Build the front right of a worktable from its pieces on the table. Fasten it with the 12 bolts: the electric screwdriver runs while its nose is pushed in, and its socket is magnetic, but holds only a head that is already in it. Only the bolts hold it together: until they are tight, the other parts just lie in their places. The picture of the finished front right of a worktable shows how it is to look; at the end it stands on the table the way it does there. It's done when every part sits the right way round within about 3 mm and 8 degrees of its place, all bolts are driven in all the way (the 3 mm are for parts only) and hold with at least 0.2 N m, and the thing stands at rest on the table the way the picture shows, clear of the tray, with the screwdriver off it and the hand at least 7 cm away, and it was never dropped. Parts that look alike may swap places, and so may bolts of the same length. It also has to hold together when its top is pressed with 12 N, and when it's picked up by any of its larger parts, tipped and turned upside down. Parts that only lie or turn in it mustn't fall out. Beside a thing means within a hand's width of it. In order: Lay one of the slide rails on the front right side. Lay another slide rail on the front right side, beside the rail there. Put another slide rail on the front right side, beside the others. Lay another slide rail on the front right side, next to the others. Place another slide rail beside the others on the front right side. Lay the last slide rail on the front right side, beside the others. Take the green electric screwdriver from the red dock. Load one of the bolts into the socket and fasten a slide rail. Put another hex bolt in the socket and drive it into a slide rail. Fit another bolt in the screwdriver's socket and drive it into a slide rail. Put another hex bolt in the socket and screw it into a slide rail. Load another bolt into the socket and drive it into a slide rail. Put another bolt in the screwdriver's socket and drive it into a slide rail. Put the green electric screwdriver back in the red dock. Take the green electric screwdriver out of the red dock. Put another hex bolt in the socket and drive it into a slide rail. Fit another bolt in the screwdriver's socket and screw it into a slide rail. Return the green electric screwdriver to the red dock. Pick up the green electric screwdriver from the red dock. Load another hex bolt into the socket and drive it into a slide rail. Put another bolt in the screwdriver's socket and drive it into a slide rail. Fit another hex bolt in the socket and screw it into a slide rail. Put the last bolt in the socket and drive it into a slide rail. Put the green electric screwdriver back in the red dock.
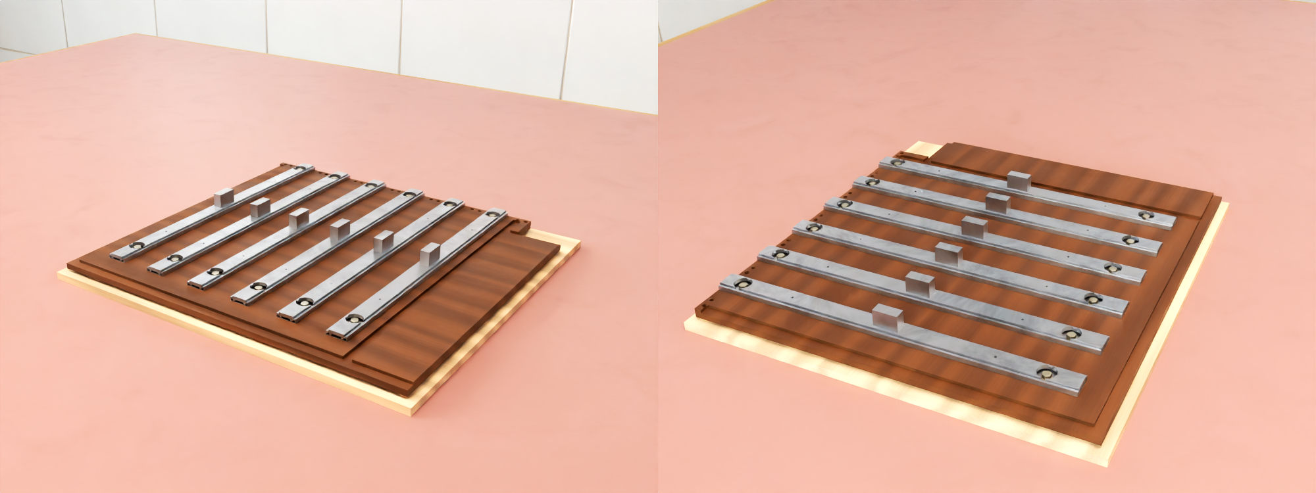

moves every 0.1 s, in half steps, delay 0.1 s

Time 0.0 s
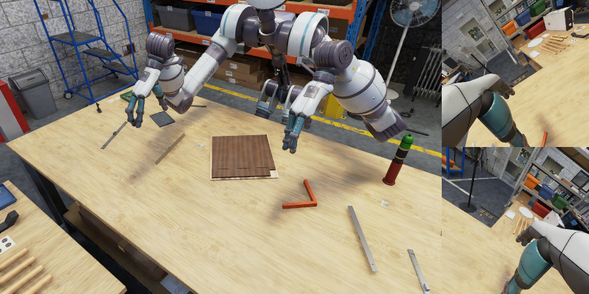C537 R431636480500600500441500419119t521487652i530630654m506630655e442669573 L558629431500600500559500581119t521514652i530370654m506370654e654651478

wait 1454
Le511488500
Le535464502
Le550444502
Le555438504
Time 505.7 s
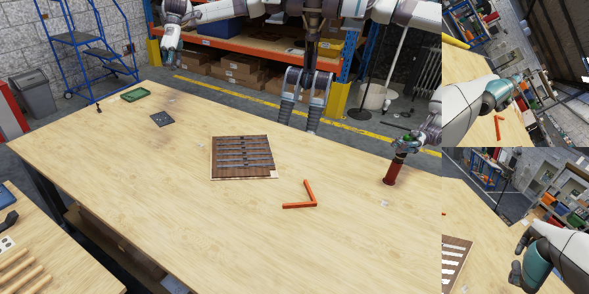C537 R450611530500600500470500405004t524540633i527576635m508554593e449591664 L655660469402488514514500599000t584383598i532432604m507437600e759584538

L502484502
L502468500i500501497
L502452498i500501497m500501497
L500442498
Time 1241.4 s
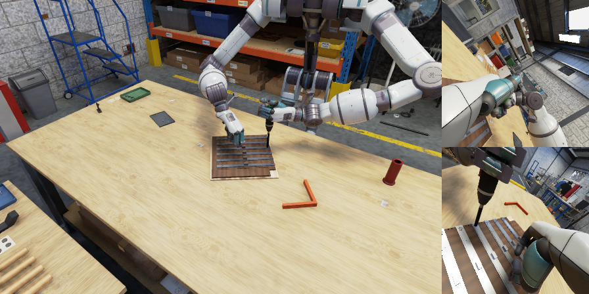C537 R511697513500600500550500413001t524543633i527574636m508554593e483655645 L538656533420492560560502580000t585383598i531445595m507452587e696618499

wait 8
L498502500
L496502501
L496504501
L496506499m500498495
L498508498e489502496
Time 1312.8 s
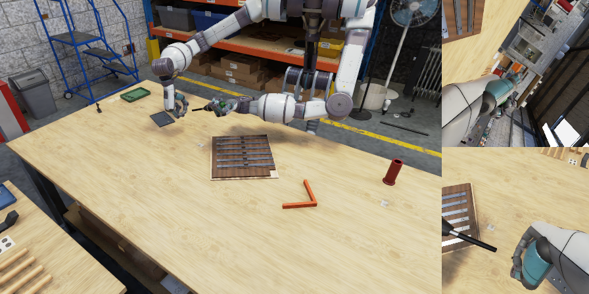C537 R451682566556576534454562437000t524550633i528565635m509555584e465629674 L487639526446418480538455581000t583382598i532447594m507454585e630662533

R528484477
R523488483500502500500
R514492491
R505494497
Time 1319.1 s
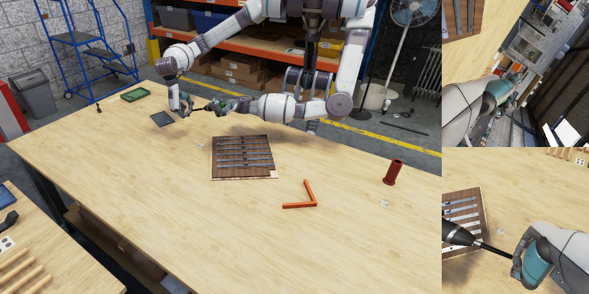C537 R458678560558573537457565438000t524550633i528565635m509555584e465632667 L487639526446418480538455581000t583382598i532447594m507454585e630662533

R502502500502498500500
R500500500i500499500
R500498498
R500498500
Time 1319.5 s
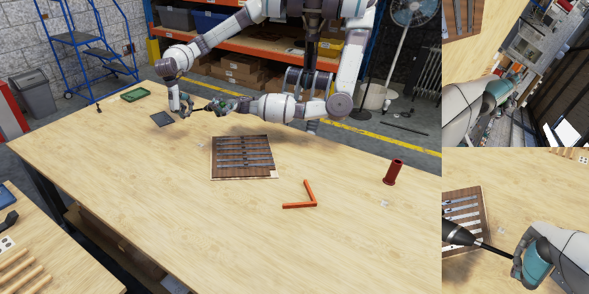C537 R458679560558572538458566438000t524550633i528565634m509555584e465632666 L487639526446418480538455581000t583382598i532447594m507454585e630662533

Rt501502499
hold
hold
R498500502497502503500
R495502505495504503500
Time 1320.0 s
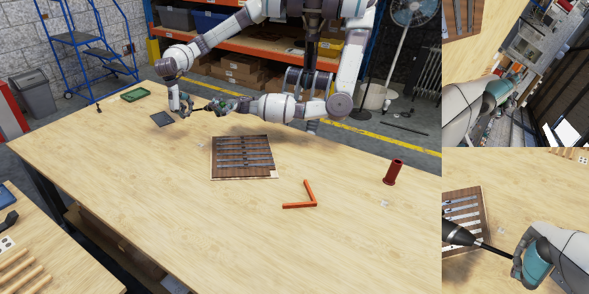C537 R458679560558572538458566438000t524550633i528565634m509555584e465632666 L487639526446418480538455581000t583382598i532447594m507454585e630662533

R493504508497502503500
R495506505
hold
hold
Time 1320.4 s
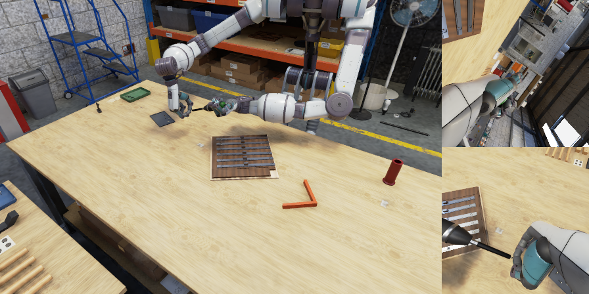C537 R457680561557574536456564437000t524550633i528565634m509555584e465631669 L487639526446418480538455581000t583382598i532447594m507454585e630662533

hold
hold
hold
hold
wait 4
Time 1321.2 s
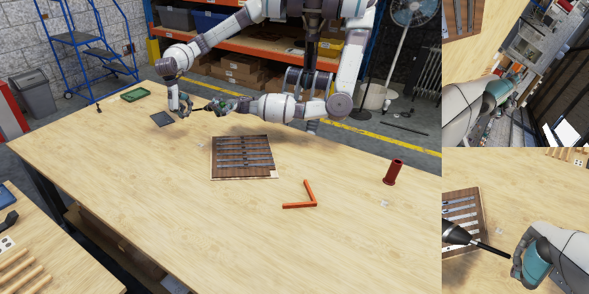C537 R457680561557574536456564437000t524550633i528565634m509555584e465631669 L487639526446418480538455581000t583382598i532447594m507454585e630662533

hold
hold
hold
hold
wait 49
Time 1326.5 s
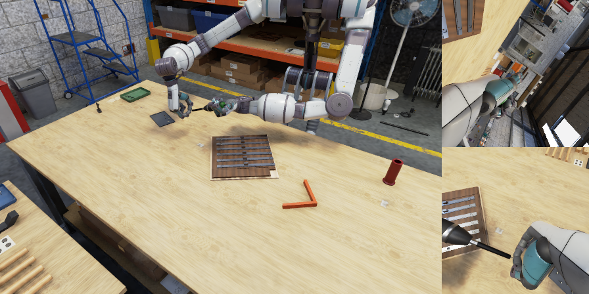C537 R457680561557574536456564437000t524550633i528565634m509555584e465631669 L487639526446418480538455581000t583382598i532447594m507454585e630662533

hold
hold
hold
hold
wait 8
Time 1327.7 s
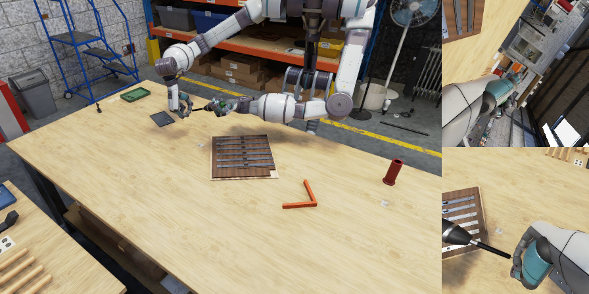C537 R457680561557574536456564437000t524550633i528565634m509555584e465631669 L487639526446418480538455581000t583382598i532447594m507454585e630662533

hold
hold
hold
hold
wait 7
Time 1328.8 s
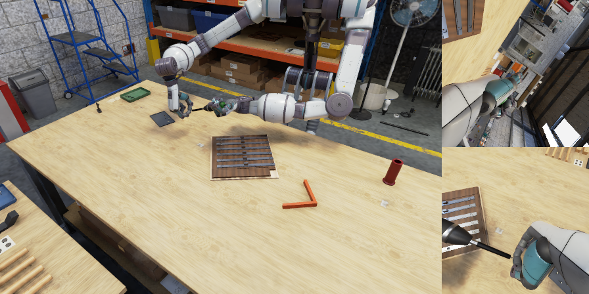C537 R457680561557574536456564437000t524550633i528565634m509555584e465631669 L487639526446418480538455581000t583382598i532447594m507454585e630662533

hold
hold
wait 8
R497502503t500501499 L500498500500502498500
R491506504498498500500t500498500i499503501m500500502 L500500500495504497500
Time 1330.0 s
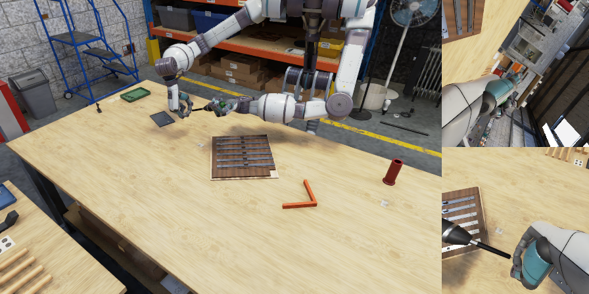C537 R457680561557574536456564437000t524550633i528565634m509555584e465631669 L487639526446418480538455581000t583382598i532447594m507454585e630662533

R490510500495494503500t500495500i499507501m500501504 L500502500488508492500
R495512489489488507500t500493501i499508501m500499508 L500502500481512488500
R501514475486482509500i499506500 L502502500474516485500
R503516469484478512500t500497500 L502502502472520484500
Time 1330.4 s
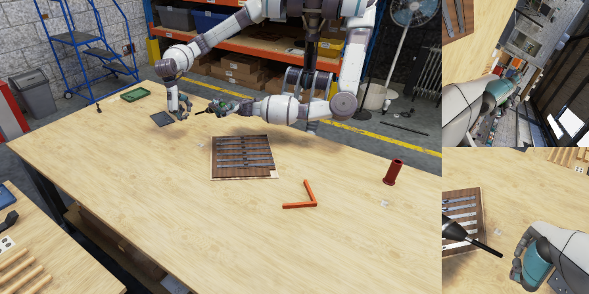C537 R455682560552578535458559431000t524545633i527572635m509554590e465632669 L487640527440421493541462583000t583382598i532447594m507454585e633659528

R505516466482478512500m500500502 L502504500471520482500
R505514466480476513500 L500502502469520482500
R505514466480476513500 L498502502469522482500e522442442
R504516464480476513500 L498502502469522482500
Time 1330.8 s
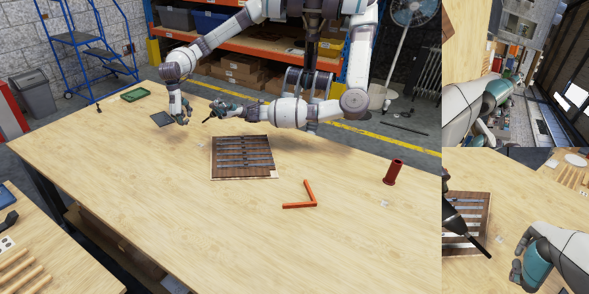C537 R455686552539586532467546418000t524543633i527574635m509554593e467634667 L486641529431430518549474583000t583382598i532447594m507454585e639651518

R504516464480476513500 L500502500469520480500
R505518468480478513500 L500504500469520480500
R505514468480478513500 L498500500467520481500
R505516468480476513500 L497500503467520481500
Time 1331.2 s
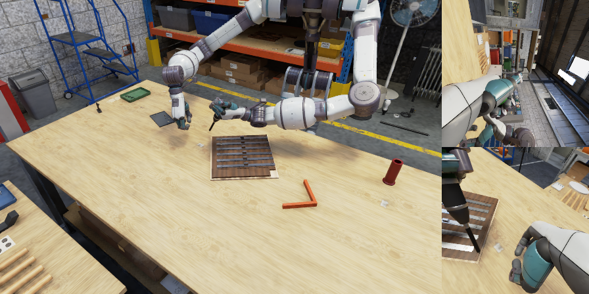C537 R455689544525593525479531407000t524543633i527574635m509554593e468637666 L486642530428445543558485580000t583382598i532447594m507454585e642639507

R505516466480476513500 L498500502469520480500e502424452
R505516466480476513500 L498500502469522482500
R504516464480476513500 L497498503469522482500
R503516467482476512500 L497502505469520482500i500500497
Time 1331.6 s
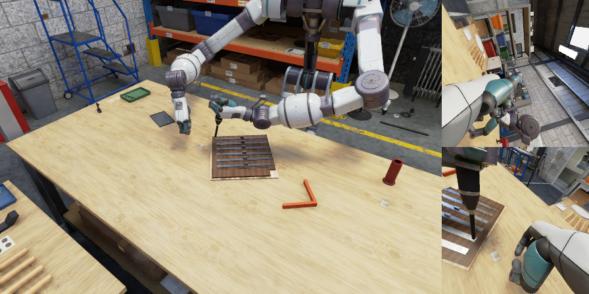C537 R456693536513598515494516401000t524543633i527574635m509554593e470640664 L485644532430466563569494573000t583382598i532447594m507454585e642625498

R504516470482478510500 L497504505472518484500
R503512475484482510500 L497508503474516483500
R502512479486484509500 L496516501479512486500
R500508482487486507500 L498524498486508491500i500500496
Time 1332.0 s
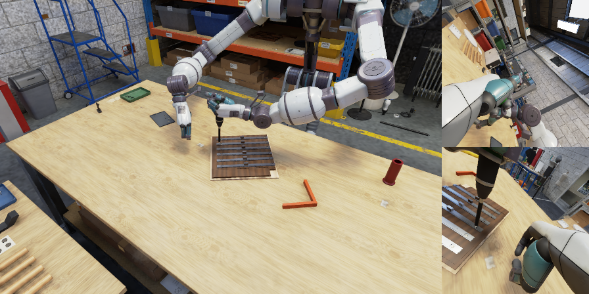C537 R456696529503600505509504400000t524543633i527574635m509554593e472643663 L485646534436486576576499564000t583382598i532447594m507454585e640611492

R501508485491490504500 L500528500493504495500
hold
L502502500496500499500m500498495
hold
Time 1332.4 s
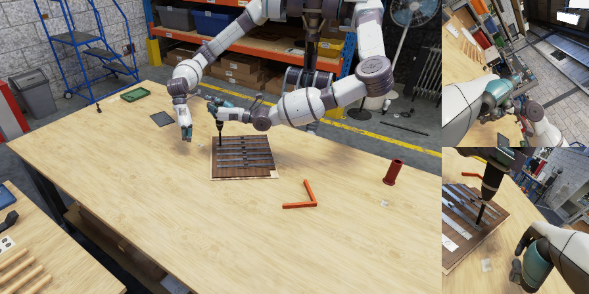C537 R456698527500600500515500401000t524543633i527574635m509554593e473644662 L485651533438491578578500563000t583382598i532447593m507454585e637608492

hold
hold
L498500500498500498500i500500496
hold
hold
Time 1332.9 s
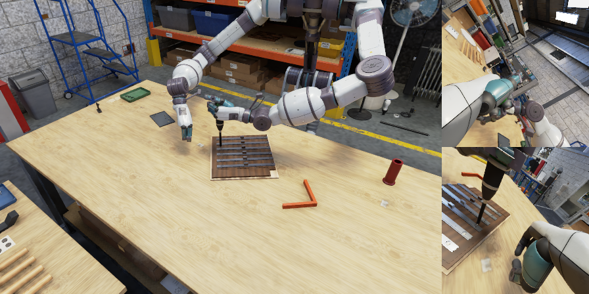C537 R456697527500600499515499401000t524543633i527574635m509554593e473644662 L485651533438492578578501563000t583382598i532448593m507454584e637608492

hold
hold
Lm501498495
hold
hold
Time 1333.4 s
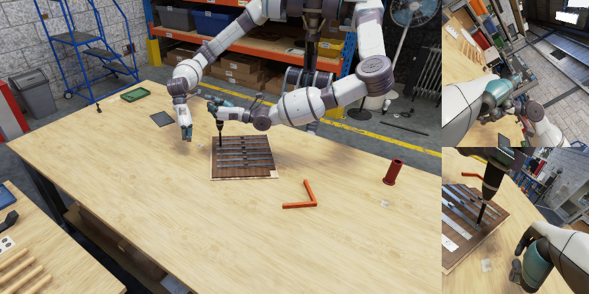C537 R456697527500600499515499401000t524543633i527574635m509554593e473644662 L485651533438492578578501563000t583382598i532448593m507455584e637608492

hold
hold
hold
hold
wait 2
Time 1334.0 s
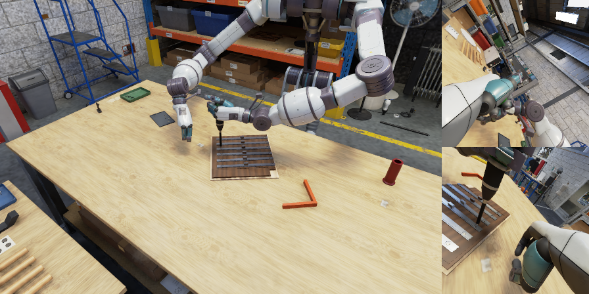C537 R456697527500600499515499401000t524543633i527574635m509554593e473644662 L485651533438492578578501563000t583382598i532448593m507455584e637608492

hold
hold
hold
hold
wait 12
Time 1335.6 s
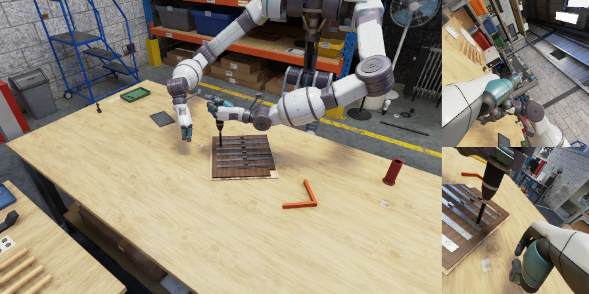C537 R456697527500600499515499401000t524543633i527574635m509554593e473644662 L485651533438492578578501563000t583382598i532448593m507455584e637608492

hold
hold
hold
hold
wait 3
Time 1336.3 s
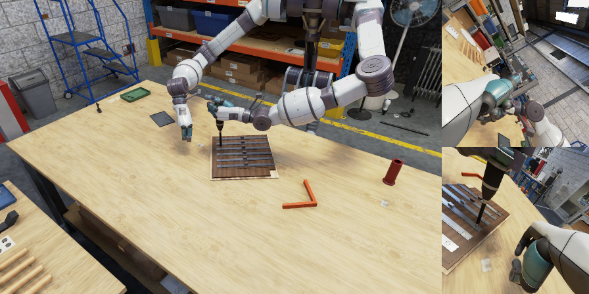C537 R456697527500600499515499401000t524543633i527574635m509554593e473644662 L485651533438492578578501563000t583382598i532448593m507455584e637608492

hold
hold
hold
hold
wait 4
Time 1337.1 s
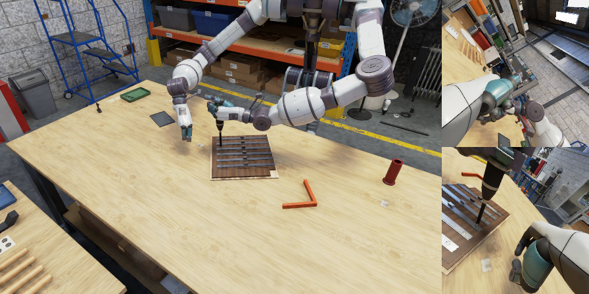C537 R456697527500600499515499401000t524543633i527574635m509554593e473644662 L485651533438492578578501563000t583382598i532448593m507455584e637608492

hold
hold
hold
hold
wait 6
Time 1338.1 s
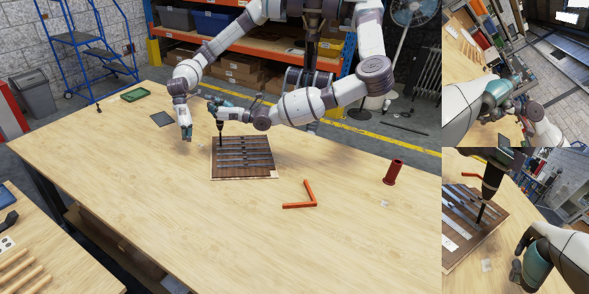C537 R456697527500600499515499401000t524543633i527574635m509554593e473644662 L485651533438492578578501563000t583382598i532448593m507455584e637608492

hold
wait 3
L503500503
L506504507496500499500
L506506507
